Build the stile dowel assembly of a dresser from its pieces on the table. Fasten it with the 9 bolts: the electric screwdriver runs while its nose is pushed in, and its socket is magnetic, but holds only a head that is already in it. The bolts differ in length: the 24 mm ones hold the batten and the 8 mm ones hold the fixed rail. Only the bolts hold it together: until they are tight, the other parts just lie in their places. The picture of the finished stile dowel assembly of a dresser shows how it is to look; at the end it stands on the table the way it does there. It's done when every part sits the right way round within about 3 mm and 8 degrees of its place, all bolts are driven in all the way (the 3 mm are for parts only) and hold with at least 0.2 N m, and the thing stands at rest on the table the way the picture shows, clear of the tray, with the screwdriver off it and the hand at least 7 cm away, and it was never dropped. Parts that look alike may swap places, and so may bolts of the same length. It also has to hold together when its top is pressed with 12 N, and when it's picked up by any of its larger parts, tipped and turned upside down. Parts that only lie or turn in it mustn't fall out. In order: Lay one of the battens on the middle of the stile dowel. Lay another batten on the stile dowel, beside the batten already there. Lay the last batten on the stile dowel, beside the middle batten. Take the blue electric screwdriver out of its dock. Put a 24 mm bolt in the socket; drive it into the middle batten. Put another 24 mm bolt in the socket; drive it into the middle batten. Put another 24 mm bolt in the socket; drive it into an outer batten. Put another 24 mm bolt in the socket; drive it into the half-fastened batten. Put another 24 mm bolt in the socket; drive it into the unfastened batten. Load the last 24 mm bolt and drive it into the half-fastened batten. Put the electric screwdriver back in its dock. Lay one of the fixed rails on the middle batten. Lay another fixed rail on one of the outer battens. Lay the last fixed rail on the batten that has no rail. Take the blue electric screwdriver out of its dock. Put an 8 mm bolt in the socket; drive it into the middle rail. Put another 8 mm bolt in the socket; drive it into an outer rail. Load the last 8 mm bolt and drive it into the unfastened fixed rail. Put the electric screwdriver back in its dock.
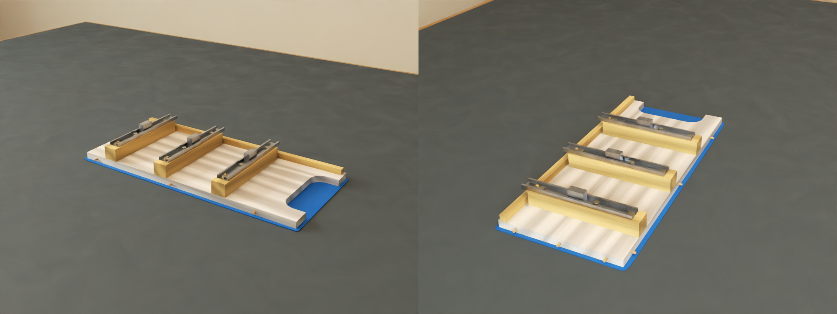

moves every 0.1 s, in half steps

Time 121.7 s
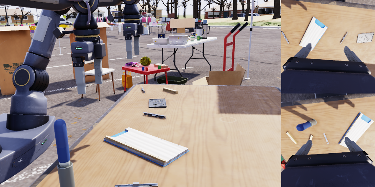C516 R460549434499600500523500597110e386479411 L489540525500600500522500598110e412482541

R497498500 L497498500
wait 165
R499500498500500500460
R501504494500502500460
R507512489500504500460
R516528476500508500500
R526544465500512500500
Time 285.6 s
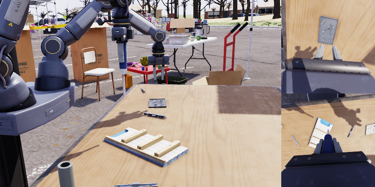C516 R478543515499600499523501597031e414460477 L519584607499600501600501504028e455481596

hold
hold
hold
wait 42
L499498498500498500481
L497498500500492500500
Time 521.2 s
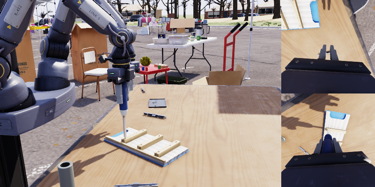C516 R478577487500600500551500586031e422465470 L481580542500600500439500580012e433460552

hold
hold
hold
hold
hold
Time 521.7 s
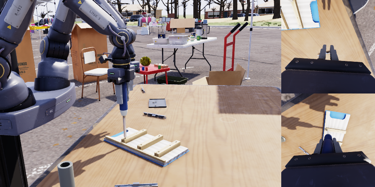C516 R478577487500600500551501586031e423465471 L481580542500600500439500580012e433460552

hold
R497506500
hold
hold
hold
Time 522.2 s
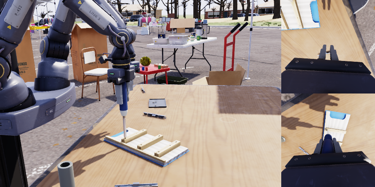C516 R478577487500600500551500586031e423466471 L481580542500600500439500580012e433460552

hold
hold
hold
hold
R498506501
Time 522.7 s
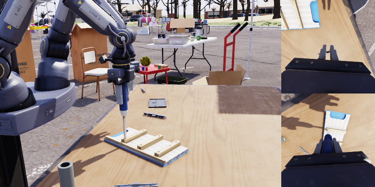C516 R478577487500600500551500586031e423466471 L481580542500600500439500580012e433460552

hold
hold
hold
hold
hold
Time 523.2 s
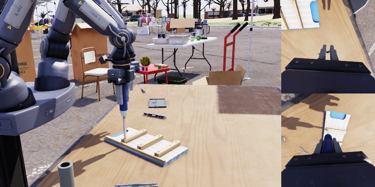C516 R478577487500600500551501586031e423466471 L481580542500600500439500580012e433460552

hold
R497506500
hold
hold
hold
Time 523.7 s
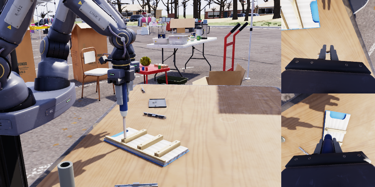C516 R478578487500600500551500586031e423466471 L481580542500600500439500580012e433460552

hold
hold
hold
hold
hold
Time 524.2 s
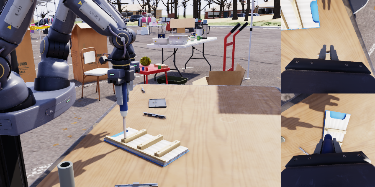C516 R478578487500600500551500586031e423466471 L481580542500600500439500580012e433460552

R498506501
hold
hold
hold
hold
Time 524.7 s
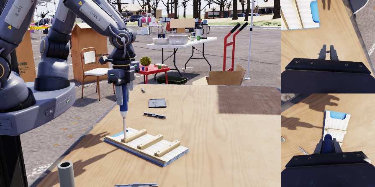C516 R478578487500600500551501586031e423466471 L481580542500600500439500580012e433460552

hold
hold
hold
R497506500
hold
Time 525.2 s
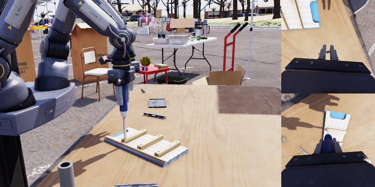C516 R478578487500600500551501586031e423466471 L481580542500600500439500580012e433460552

hold
hold
hold
hold
hold
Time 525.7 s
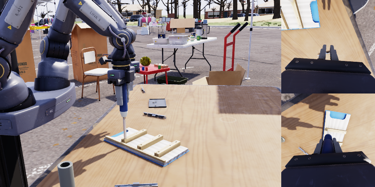C516 R478578487500600500551500586031e423466471 L481580542500600500439500580012e433460552

hold
hold
hold
R498506501
hold
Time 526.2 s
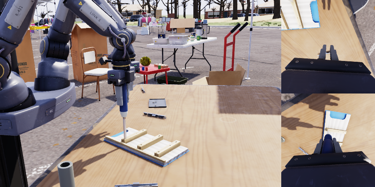C516 R478578487500600500551500586031e423466471 L481580542500600500439500580012e433460552

hold
hold
hold
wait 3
R497502500
R497496500
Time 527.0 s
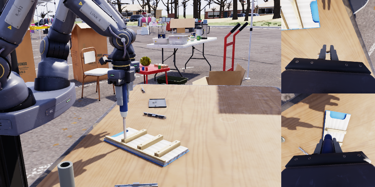C516 R478578487500600500551500586031e423466471 L481580542500600500439500580012e433460552

R497494500
R498496501
R498498501
hold
hold
Re501500507
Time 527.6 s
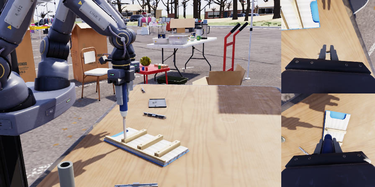C516 R478578487500600500551500586031e423466471 L481580542500600500439500580012e433460552

hold
R498496501502496499500
R498496501502492499500
R498490501502492499500
R498484501
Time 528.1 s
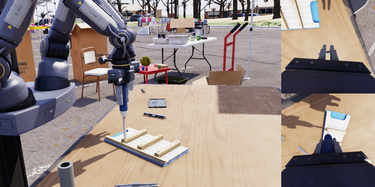C516 R478577487500600500548500588031e422465471 L482580542500600500439500580012e433460552

hold
hold
R499498498
hold
hold
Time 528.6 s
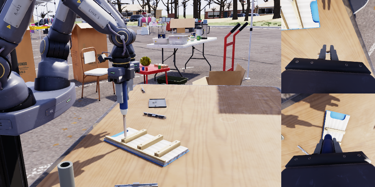C516 R478576487500600501547499588031e422465470 L481580542500600500439500580012e433460552

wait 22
R497496500
R497492500
R497486500
R494476492498502501500
R490468482
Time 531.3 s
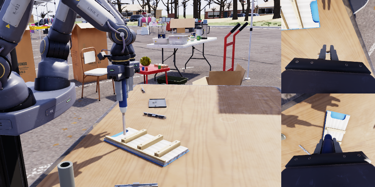C516 R478573486500600500548500588031e420464470 L482580542500600500439500580012e433460552

R481464461500506500500
R471462441500510500500
R465462420500512500500
R461460410500512500500
R459462407500514500500
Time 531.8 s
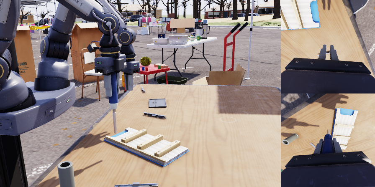C516 R470564468500600500556500583031e409458460 L481580542500600500439500580012e433460552

R458464410500514500500
R458464410500514500500
R458468412498514501500
R460466411498514501500
R460464408500514500500
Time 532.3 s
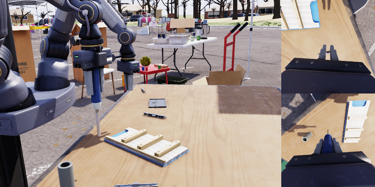C516 R460555445500600500566500575031e395455450 L481580542500600500439500580012e433460552

R461462410500514500500
R460462411498514501500
R461462413498514501500
R461464413500514500500
R460466411499514498500
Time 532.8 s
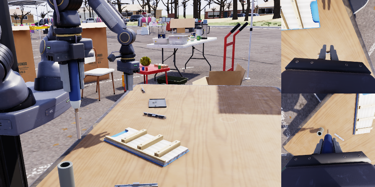C516 R450546422500600501575500566031e384454445 L481580542500600500439500580012e433460552

R461470418499514498500
R468488433498510501500
R476508450498508501500
R486528470
R491536486500502500500
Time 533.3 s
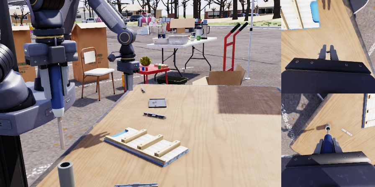C516 R443548408500600500579500561031e382455443 L481580542500600500439500580012e433460552

R496530498
R498520501
R500508503
hold
R497496503
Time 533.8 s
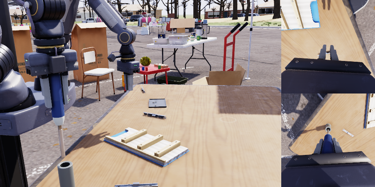C516 R443552407499600500580500561031e385455442 L481580542500600500439500580012e433460552

hold
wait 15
R498498501
R498504501
R501512502
R503524500
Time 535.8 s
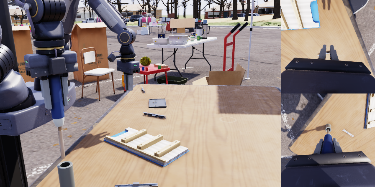C516 R443554407499600501580500561031e386455442 L481580542500600500439500580012e433460552

R504538502
R501550502
R500558503
R498560501
R498564501
